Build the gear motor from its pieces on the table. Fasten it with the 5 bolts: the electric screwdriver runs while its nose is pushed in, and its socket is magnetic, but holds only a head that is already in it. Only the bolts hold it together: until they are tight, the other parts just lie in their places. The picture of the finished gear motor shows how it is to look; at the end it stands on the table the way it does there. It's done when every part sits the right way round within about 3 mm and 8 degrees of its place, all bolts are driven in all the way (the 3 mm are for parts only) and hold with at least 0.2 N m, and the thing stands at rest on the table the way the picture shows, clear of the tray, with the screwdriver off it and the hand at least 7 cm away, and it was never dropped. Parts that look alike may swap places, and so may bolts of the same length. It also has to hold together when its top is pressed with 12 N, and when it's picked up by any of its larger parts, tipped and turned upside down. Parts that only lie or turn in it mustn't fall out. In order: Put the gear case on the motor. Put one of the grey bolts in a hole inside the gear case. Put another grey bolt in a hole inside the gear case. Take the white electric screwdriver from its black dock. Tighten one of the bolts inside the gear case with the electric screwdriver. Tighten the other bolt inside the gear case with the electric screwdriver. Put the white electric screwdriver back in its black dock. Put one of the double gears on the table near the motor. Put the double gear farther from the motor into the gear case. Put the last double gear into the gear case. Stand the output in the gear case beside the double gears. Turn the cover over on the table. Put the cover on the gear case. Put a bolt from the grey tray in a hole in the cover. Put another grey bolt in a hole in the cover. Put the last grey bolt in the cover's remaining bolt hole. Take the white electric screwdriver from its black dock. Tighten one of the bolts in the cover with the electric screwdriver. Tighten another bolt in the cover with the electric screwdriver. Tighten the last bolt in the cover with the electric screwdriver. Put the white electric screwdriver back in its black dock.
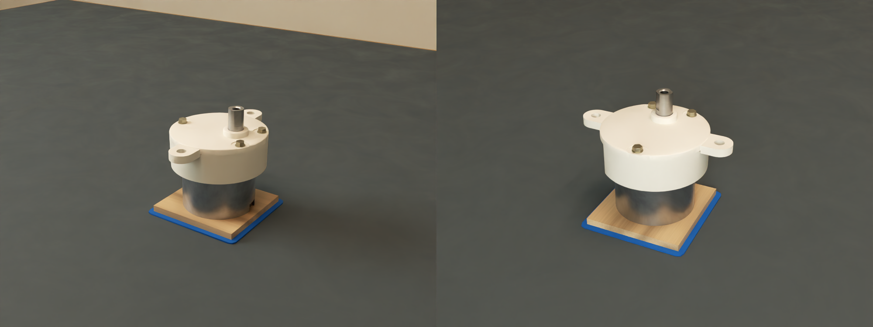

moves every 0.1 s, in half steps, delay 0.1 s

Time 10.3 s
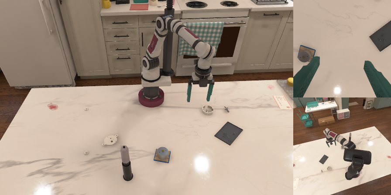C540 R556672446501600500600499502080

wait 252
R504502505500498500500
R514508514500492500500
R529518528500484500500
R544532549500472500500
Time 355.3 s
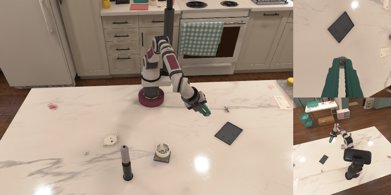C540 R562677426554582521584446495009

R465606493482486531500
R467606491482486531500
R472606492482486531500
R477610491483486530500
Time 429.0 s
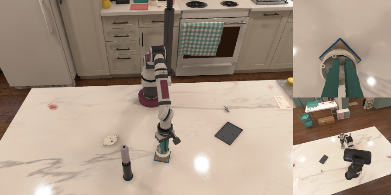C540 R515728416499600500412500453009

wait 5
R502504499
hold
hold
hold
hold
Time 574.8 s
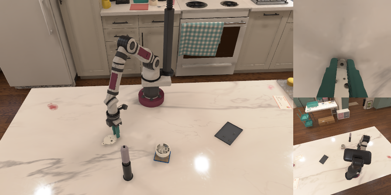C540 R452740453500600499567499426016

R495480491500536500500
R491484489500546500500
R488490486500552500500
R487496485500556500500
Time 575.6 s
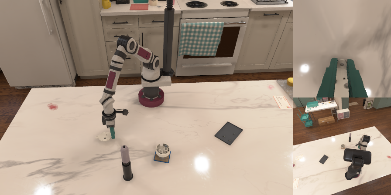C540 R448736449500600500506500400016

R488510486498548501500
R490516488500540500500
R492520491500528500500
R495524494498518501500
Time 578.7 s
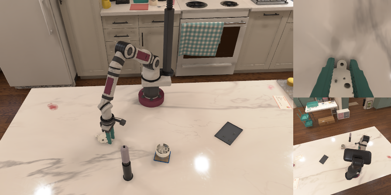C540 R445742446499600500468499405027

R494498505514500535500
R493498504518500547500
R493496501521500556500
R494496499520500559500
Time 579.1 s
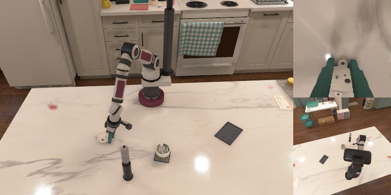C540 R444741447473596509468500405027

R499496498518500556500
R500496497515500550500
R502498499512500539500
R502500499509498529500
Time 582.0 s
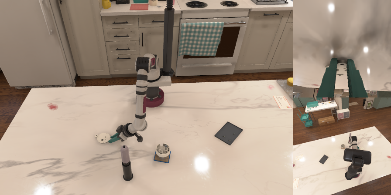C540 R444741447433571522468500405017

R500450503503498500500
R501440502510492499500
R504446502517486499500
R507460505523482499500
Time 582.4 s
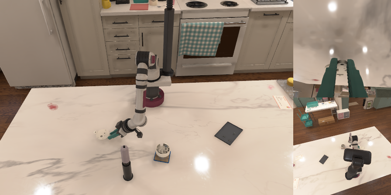C540 R444732447433571522471502404017

R509474505530474498500
R512484505537470498500
R514490507540468498500
R515490508540468498500
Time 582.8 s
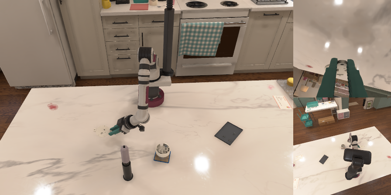C540 R446726448430567524488522403017

R513490510540468498500
R511490507543468498500
R511492507543470498500
R511492507543470498500
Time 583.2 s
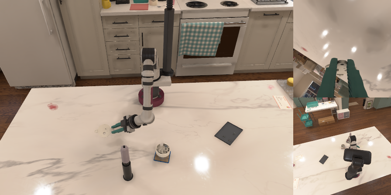C540 R449724449425561525510549413017

R511494507543470498500
R511494507544472497500
R512492508544472497500
R512492508544474497500
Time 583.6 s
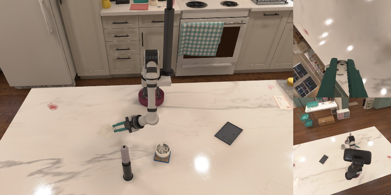C540 R451722451420554526527572436017

R511492509544474497500
R512492508546474498500
R512492508546474498500
R511492507546476498500
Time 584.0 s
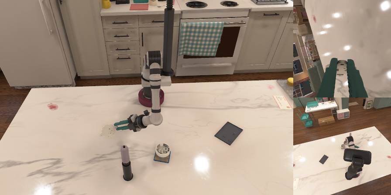C540 R454721453416547526539586468017

R509492508546478498500
R512492508547478500500
R512494508548478499500
R511496509548480499500
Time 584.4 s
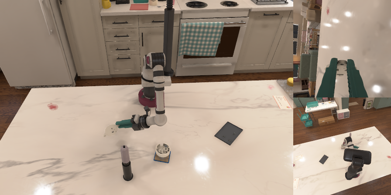C540 R456719454412539526542591504017

R509494508547480500500
R509494508547480500500
R509494508550482500500
R511494507550482500500
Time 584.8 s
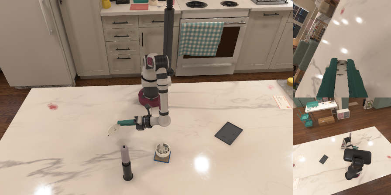C540 R458718456408531525539583540017

R511494507548484502500
R511496507548484502500
R511496509550486500500
R512494511551486502500
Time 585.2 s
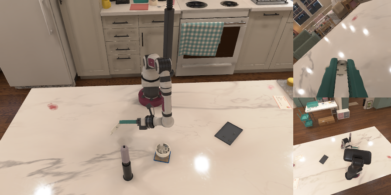C540 R460717457405522522532563571017

R511494509549486503500
R512496508549488503500
R512498508549490503500
R511500507548490504500
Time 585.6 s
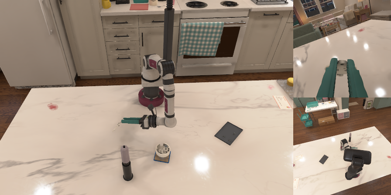C540 R463716459403513519523534591017

R508506506542492504500
R507516505534494503500
R505528503524496501500
R504534502513498500500
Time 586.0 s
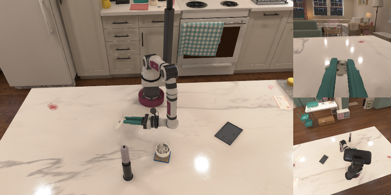C540 R464717461401505516517506598017

R504538499
R507536499501500494500
R512532498498500491500
R516530500498500486500
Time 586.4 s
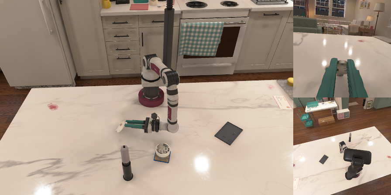C540 R466725461401504516516500599017

R517532499497500481500
R520534496495500473500
R520536496493500464500
R517538496492500460500
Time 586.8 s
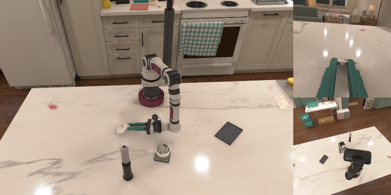C540 R469731461403517516516500599017

R513538497493500457500
R510534497494500461500
R507524496497500471500
R503514497499500483500
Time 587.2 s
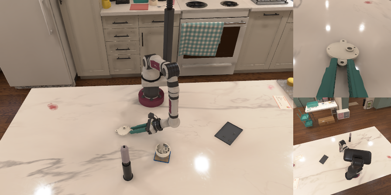C540 R472739460411544514515500599017

R502506499
hold
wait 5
R500500500500500500514
hold
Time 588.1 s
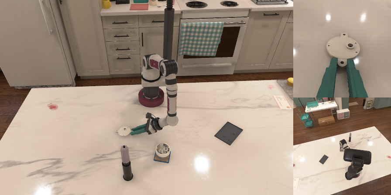C540 R473740460415551513515500599017

hold
hold
R500494500
R500472500
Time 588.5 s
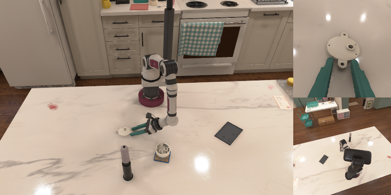C540 R473740460415551513515500599031

R498454501
R500464503
hold
hold
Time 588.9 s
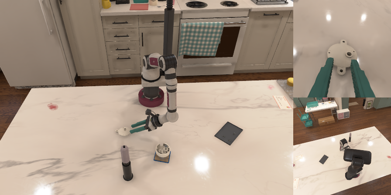C540 R473734460415551513515500599031

hold
hold
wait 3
R500498500499504498500
R497498500493510495500
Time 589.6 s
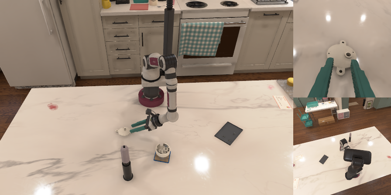C540 R473734460415551513515500599031

R493496504487520490500
R491494508480534485500
R491492511475544479500
R489492509471548477500
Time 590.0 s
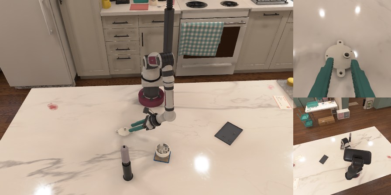C540 R472733461421557520529507595031

R488494507471550477500
R488496505469550479500
R491494505469550479504
R491494505469550479500
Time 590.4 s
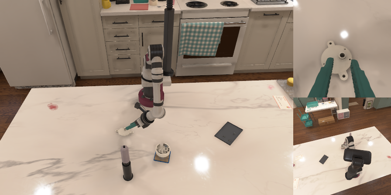C540 R469732462440574531561517577031

R493494504469550479500
R494496502471550480497
R493494501471550480500
R490494501468550480500
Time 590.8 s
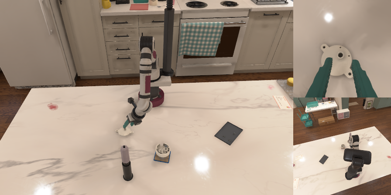C540 R468731463464588530587520546035

R488494502468550480500
R490494503468550480500
R490494503469548482500
R489494499470546483500
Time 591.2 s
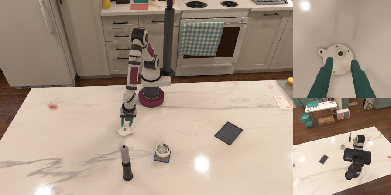C540 R466729463486597517599512508032

R489496496474540485500
R490498498481530490500
R496498501489516496500
R498498501496506498500
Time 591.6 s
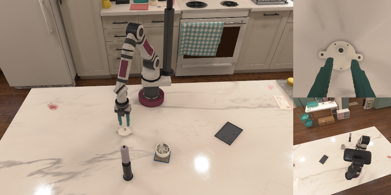C540 R463728462499600501598501479032

R500500500
hold
hold
hold
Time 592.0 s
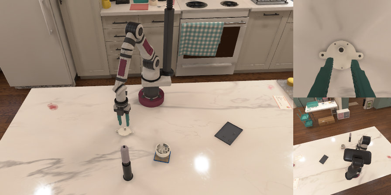C540 R463728462500600499597500476032

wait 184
R501506502500500500495
R501534507
R501560510
R501562510
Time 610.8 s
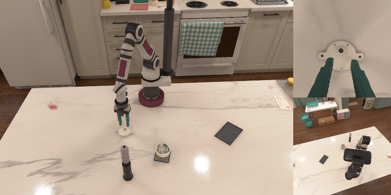C540 R463731463500600500597500476027

R499544506
R498522504
hold
hold
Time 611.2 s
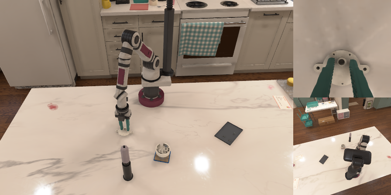C540 R463741464500600500597500476027

hold
R500500500500500500493
hold
hold
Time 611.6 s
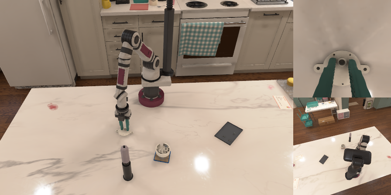C540 R463740465500600499597500476020

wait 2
R500502500
R500504500
hold
R500506500
hold
R498506501500500500480
hold
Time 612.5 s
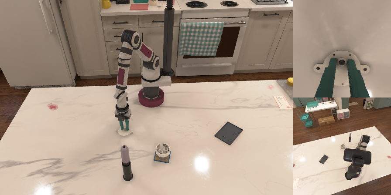C540 R463741465500600499597499476020

hold
hold
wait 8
R500504500
R500496500
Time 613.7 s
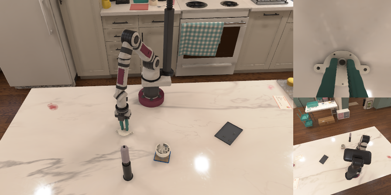C540 R463741465501600499597499476017

R500486500
R504462492500508500500
R510440481500516500500
R520432465500530500500
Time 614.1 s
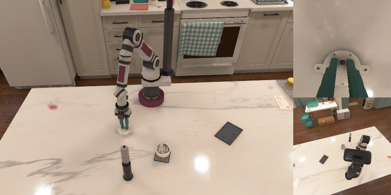C540 R464735464500600499596500473017

R530434452500542500500
R540440438502552499500
R545446429500558497500
R553454427499562498500
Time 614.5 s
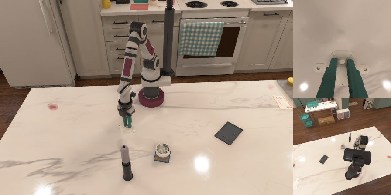C540 R470722453499600500584501445017

R560462429499564498500
R564466431499564498500
R567468431499564498500
R576472432496564498500
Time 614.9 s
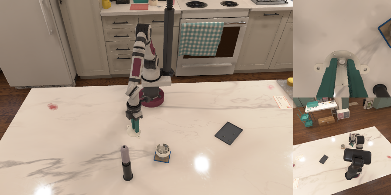C540 R482714439499600501552501415017

R583478434496564498500
R592486442499564498500
R597496448499564498500
R595506455497560497500
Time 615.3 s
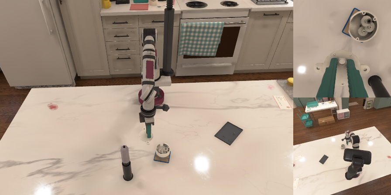C540 R499711427499600501510501400017

R587514461497554497500
R569524471499542498500
R549530480499530498500
R528528490497518497500
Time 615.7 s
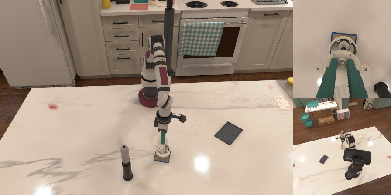C540 R515714420499600501476501403017

R512522495
R503514500
R500506500
hold
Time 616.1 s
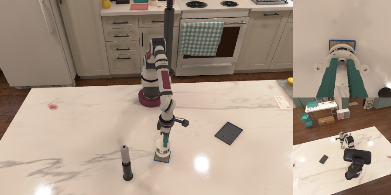C540 R517718419500600500470500404017

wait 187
R500508500496498493500
R498514501494496487500
R498510501495498488500
hold
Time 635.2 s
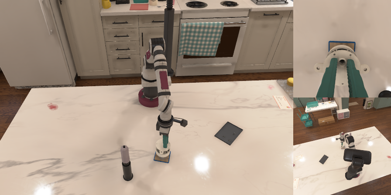C540 R517719419505600498472499404017

hold
hold
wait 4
R500504503
R500510503
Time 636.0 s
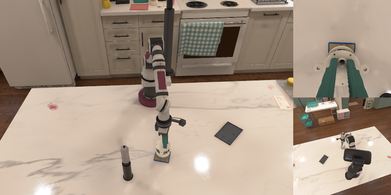C540 R517720419507600497472499404017

R501512502
R503510500
R502506499
hold
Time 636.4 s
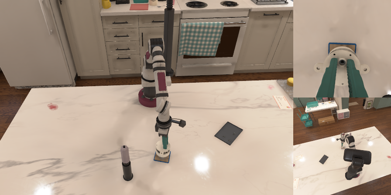C540 R517722420507600497472499404017

R500500500
hold
hold
hold
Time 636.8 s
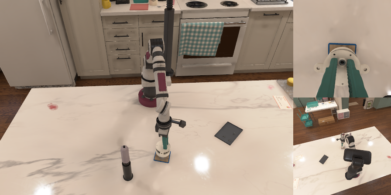C540 R517722420507600497472499404017

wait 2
R500502500
R499506498
R499510498
R497510500
R498510501
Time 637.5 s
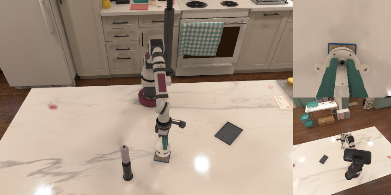C540 R517723419507600497472499404017

R500508500
R500506500
R498506501
R498506501
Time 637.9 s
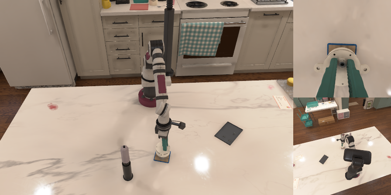C540 R517725419507600497472499404017

R500506500500500500500
R500506500
R500506500
hold
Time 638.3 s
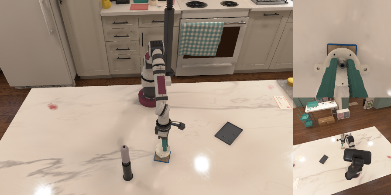C540 R517726419508600497472499404017

hold
hold
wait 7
R500506500500500500514
R500506500500500500513
